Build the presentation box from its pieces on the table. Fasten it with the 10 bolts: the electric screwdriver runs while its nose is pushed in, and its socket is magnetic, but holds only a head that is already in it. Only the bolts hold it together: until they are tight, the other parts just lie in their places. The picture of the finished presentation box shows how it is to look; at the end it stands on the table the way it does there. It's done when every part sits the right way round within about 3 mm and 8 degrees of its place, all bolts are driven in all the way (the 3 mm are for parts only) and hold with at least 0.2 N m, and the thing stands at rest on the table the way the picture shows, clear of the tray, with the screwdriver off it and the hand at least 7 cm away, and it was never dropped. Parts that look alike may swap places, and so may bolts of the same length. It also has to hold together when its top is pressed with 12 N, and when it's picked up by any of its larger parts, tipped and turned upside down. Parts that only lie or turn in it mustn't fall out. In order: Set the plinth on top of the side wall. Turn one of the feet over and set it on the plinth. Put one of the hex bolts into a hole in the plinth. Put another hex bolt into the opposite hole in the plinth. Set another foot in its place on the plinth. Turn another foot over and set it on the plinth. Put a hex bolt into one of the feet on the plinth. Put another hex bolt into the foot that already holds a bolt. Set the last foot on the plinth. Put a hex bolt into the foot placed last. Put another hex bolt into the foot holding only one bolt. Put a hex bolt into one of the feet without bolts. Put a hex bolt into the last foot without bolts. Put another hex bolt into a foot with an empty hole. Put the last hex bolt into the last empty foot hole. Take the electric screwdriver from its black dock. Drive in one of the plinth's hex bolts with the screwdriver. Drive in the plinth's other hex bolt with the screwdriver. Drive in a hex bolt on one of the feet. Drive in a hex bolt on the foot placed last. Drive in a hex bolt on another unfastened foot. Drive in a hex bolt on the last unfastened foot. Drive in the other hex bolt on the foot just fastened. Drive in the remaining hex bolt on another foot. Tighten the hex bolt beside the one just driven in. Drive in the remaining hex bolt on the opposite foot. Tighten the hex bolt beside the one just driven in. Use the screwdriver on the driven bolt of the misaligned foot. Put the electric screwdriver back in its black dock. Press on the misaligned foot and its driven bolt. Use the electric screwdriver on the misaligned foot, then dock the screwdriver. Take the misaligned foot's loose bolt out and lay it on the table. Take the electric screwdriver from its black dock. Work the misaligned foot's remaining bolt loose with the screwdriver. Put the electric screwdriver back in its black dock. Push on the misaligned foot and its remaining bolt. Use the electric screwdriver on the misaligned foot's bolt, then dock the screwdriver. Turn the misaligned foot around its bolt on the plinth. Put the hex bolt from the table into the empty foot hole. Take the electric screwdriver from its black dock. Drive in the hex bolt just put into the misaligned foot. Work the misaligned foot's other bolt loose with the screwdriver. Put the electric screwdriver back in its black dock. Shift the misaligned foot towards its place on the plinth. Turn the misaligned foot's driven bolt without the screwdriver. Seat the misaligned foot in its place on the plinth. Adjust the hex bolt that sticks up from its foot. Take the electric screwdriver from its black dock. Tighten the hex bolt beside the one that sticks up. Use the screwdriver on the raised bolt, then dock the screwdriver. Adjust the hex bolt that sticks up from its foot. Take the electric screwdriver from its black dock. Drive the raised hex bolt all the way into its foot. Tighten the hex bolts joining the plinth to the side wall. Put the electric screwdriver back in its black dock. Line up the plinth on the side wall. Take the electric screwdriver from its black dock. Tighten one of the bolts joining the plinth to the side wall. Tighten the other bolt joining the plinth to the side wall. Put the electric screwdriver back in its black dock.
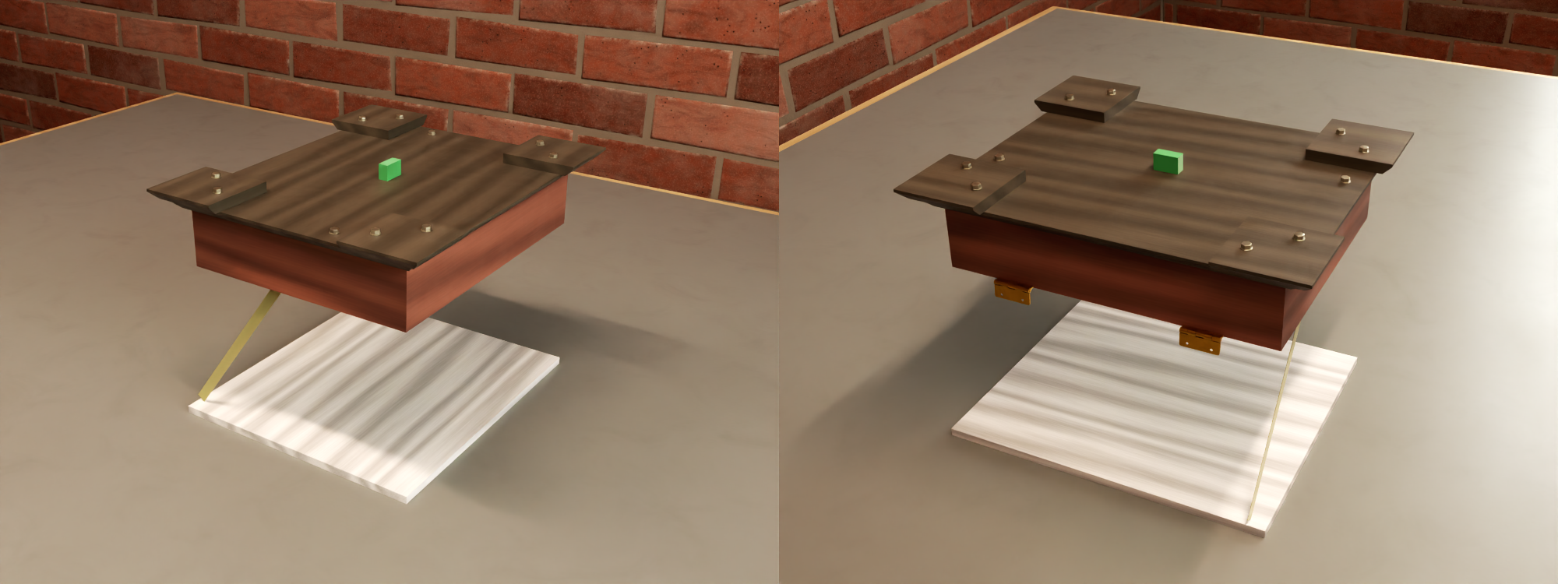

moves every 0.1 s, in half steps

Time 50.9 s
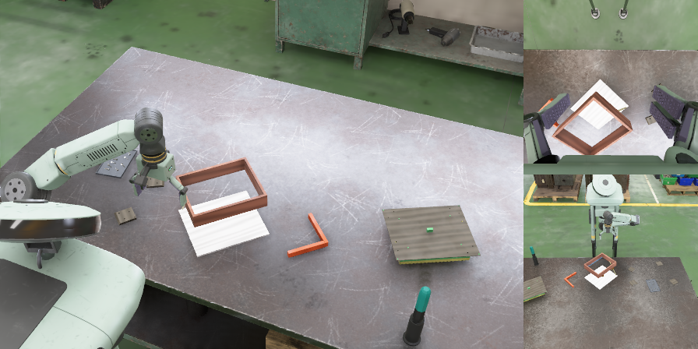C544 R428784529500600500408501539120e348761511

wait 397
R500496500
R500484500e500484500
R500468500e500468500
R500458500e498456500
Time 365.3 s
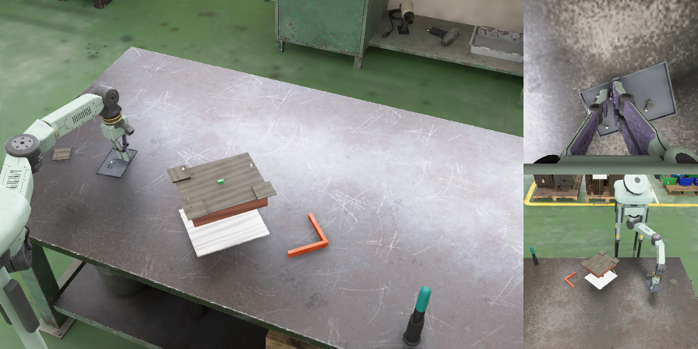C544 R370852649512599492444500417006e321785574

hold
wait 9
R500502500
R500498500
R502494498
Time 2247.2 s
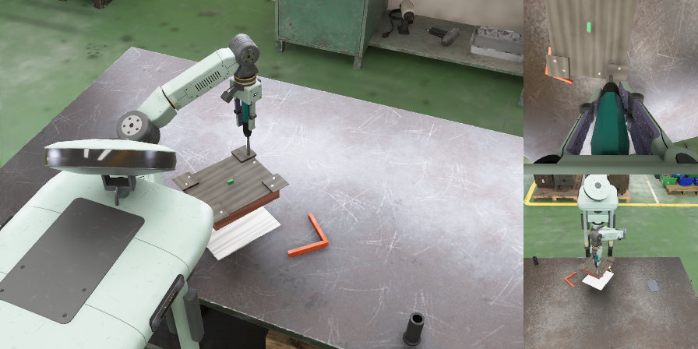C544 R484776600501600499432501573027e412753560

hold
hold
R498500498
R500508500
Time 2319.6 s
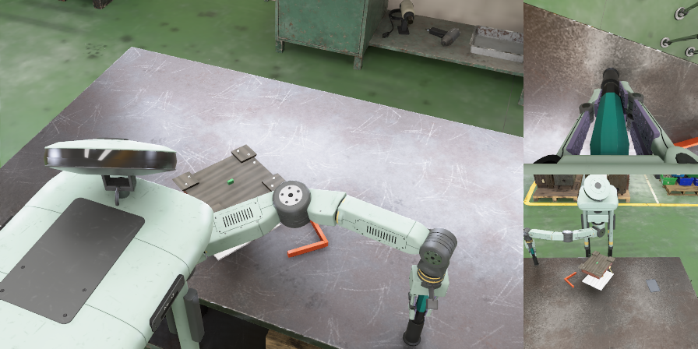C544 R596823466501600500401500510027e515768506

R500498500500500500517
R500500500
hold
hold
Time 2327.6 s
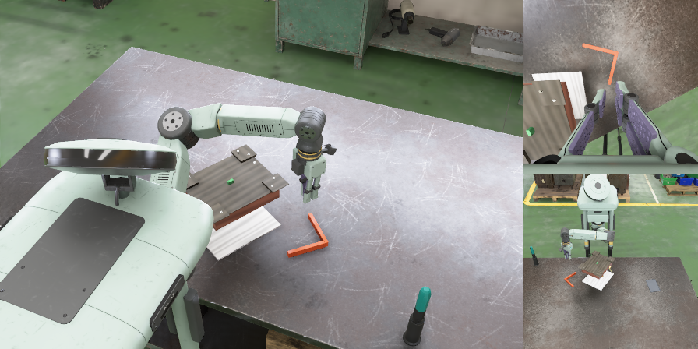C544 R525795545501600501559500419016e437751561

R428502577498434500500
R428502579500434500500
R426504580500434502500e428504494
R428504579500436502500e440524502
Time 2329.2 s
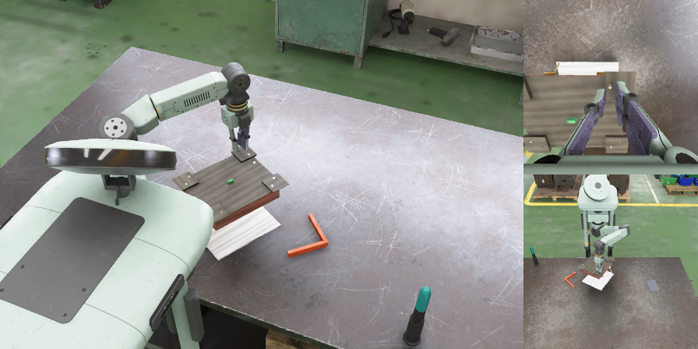C544 R477799600500600500581500559016e399752555

R500502500500500500500
hold
hold
hold
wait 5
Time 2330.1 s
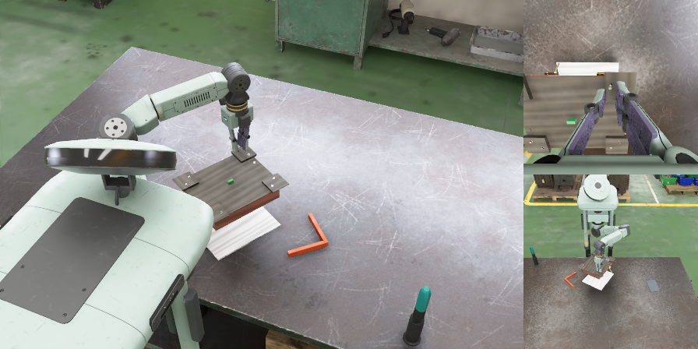C544 R477799600500600500581500559016e399752555

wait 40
R500500500500500500495
R500500500500508500500
R498502498500518500500
R498504498500530500500
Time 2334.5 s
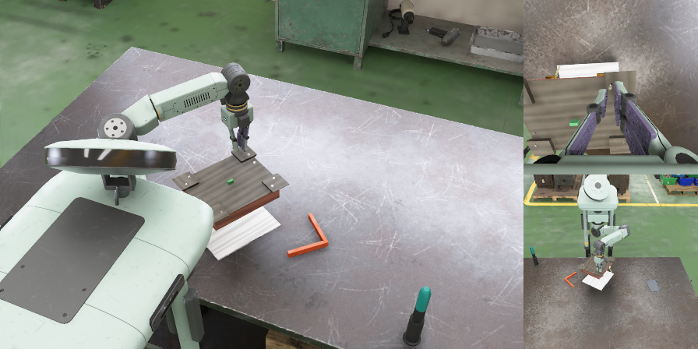C544 R477799600500600500585500552011e399752555

R498506498500540500500
R498508498500544500500
R498508498500542500500
R498506498500530500500
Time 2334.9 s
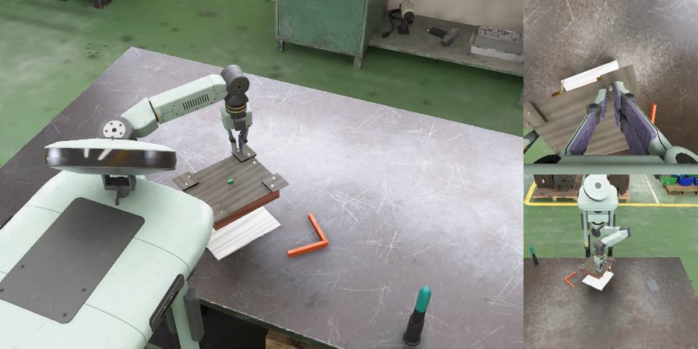C544 R476800599500600500597500525011e398755556

R500506498500516500500
R500506498
R500506500
hold
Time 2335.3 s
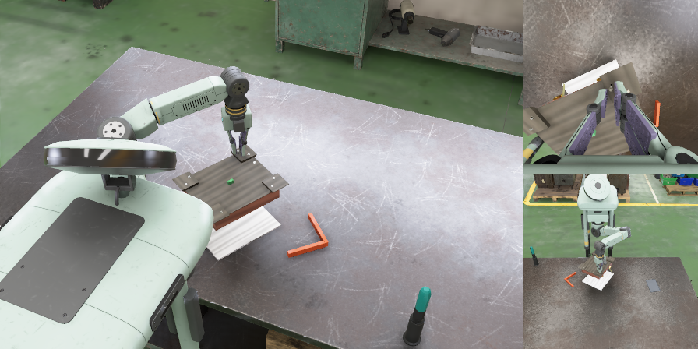C544 R476802599500600500598500521011e398756556

R500504500
hold
hold
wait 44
R500502502
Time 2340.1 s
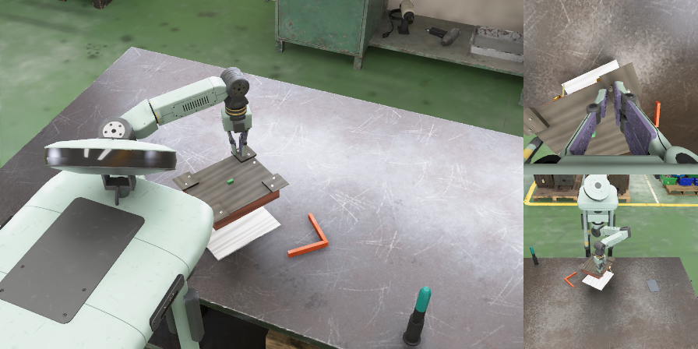C544 R476802599500600500598500521011e398756556

hold
hold
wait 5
R500500500500500500489
hold
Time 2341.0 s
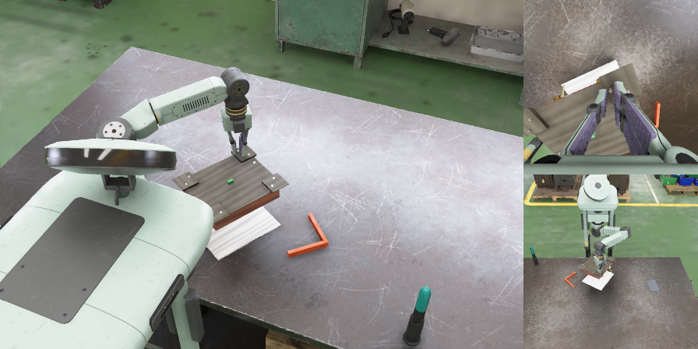C544 R476802599500600500598500521008e398756557

hold
hold
R500500500
hold
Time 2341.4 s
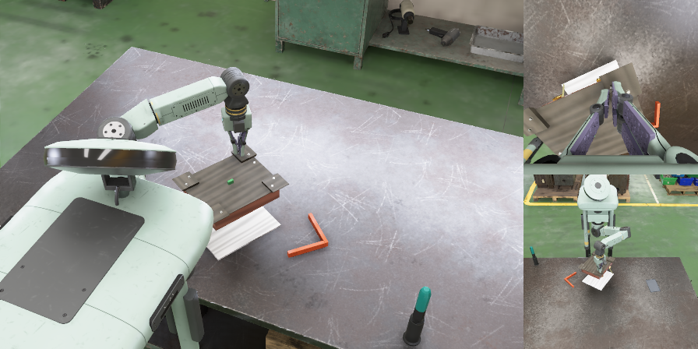C544 R476802599500600500598500521004e398756556

hold
hold
hold
hold
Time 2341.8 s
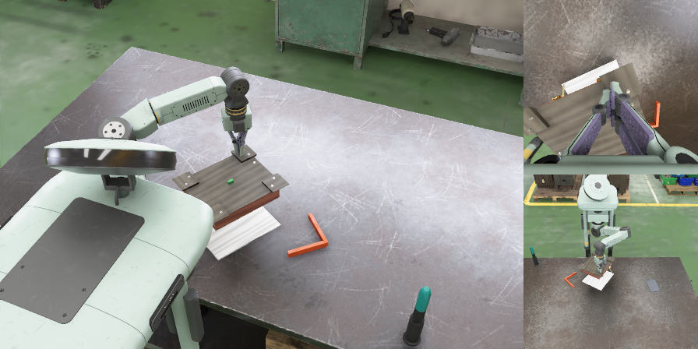C544 R476802599500600500598500521000e398756556

hold
hold
hold
hold
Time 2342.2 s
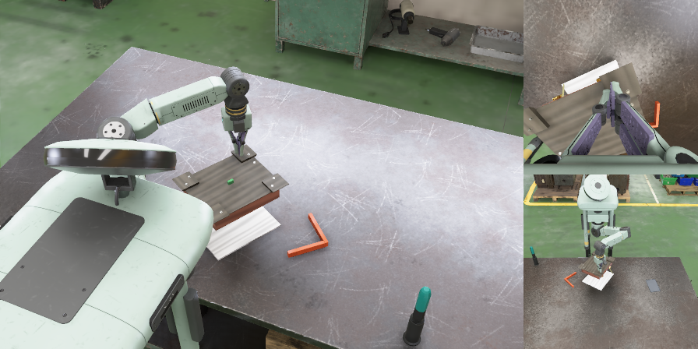C544 R476802599500600500598500521000e398756556

hold
hold
hold
hold
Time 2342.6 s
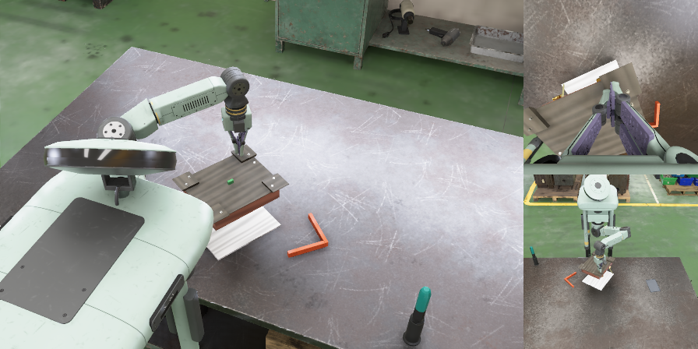C544 R476802599500600500598500521000e398756556

hold
hold
hold
hold
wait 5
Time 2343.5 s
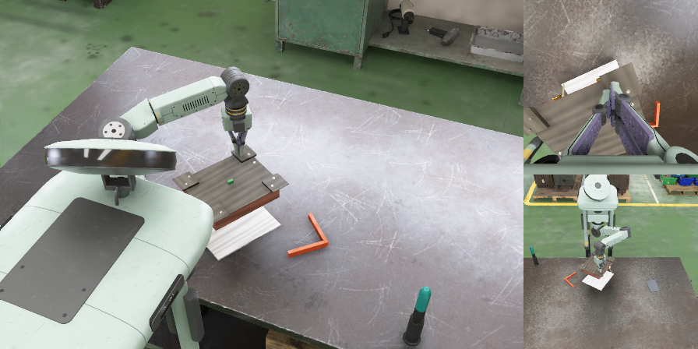C544 R476802599500600500598500521000e398756556

hold
hold
hold
hold
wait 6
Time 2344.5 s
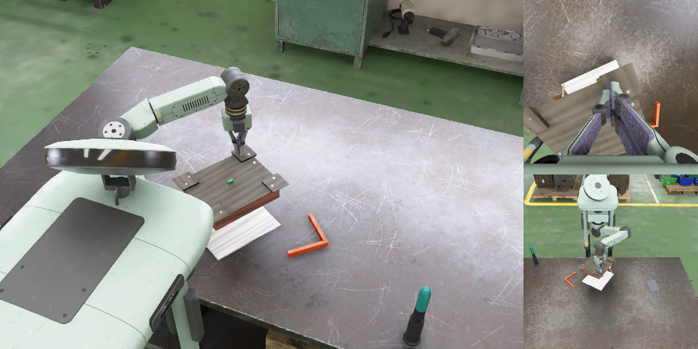C544 R476802599500600500598500521000e398756556

hold
hold
hold
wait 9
R500502500500500500514
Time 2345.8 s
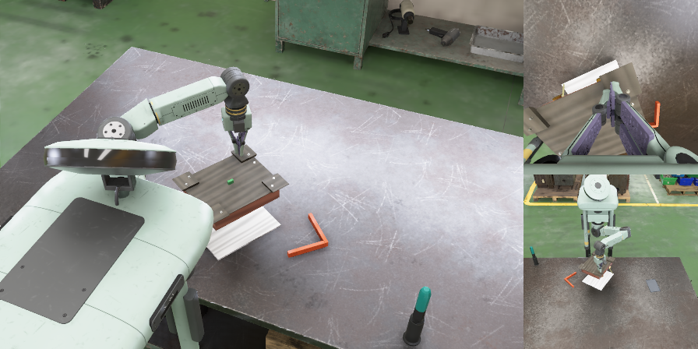C544 R476802599500600500598500521000e398756556

R500502500500500500505
R500502500
hold
R500498500
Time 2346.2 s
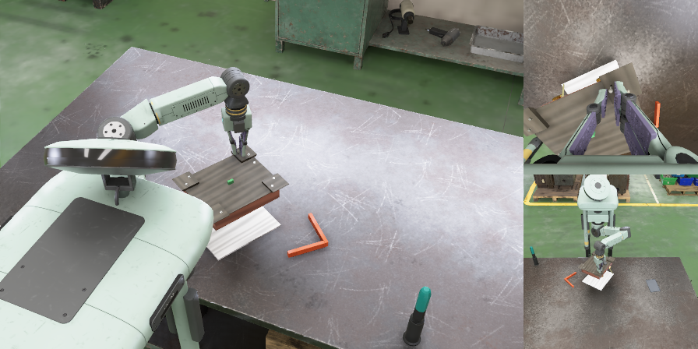C544 R476802599500600500598500521011e398756557

hold
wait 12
R500502500
R500504500
R500506498
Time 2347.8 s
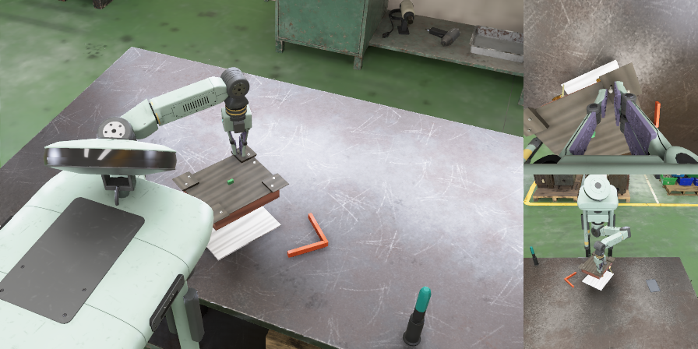C544 R476802599500600500598500521011e398756557

hold
R500504500e501510504
R500504500
R500506500
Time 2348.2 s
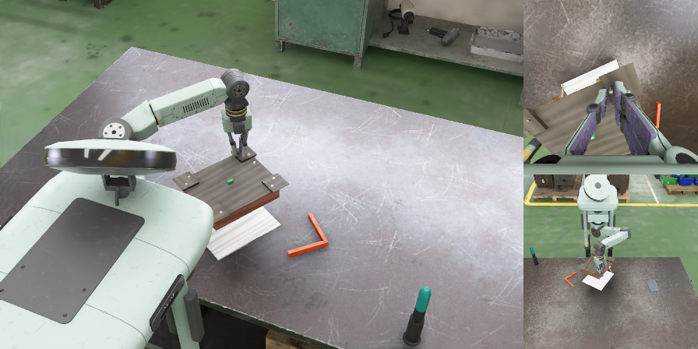C544 R476803599500600500598500521011e398758557

R500504498
hold
hold
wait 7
R500500500500500500495
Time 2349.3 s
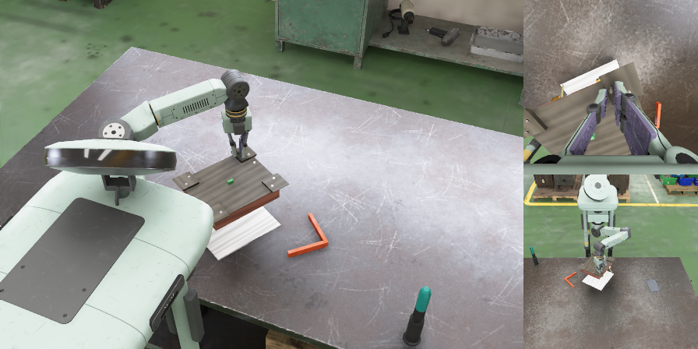C544 R476804599500600500598500521011e397758557

hold
hold
hold
hold
hold
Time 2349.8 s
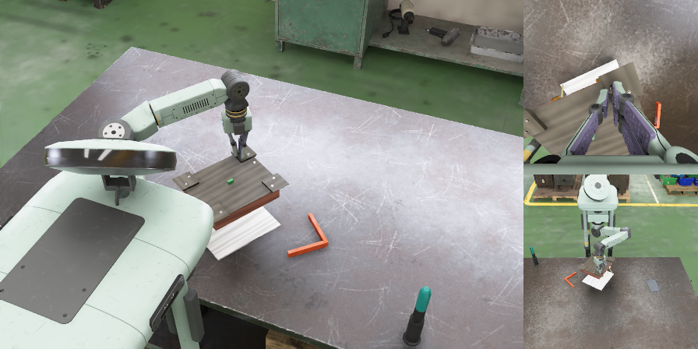C544 R476804599500600500598500521006e397758557

hold
hold
hold
hold
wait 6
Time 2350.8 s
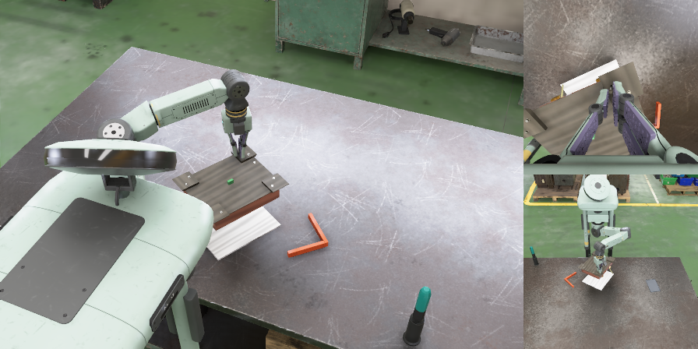C544 R476804599500600500598500521006e397758557

hold
hold
hold
hold
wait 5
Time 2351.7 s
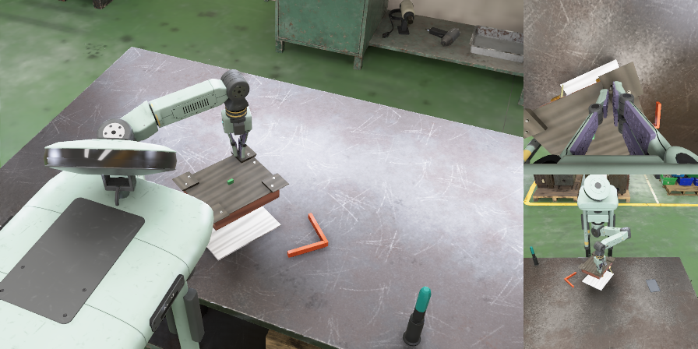C544 R476804599500600500598500521006e397758557

hold
hold
hold
hold
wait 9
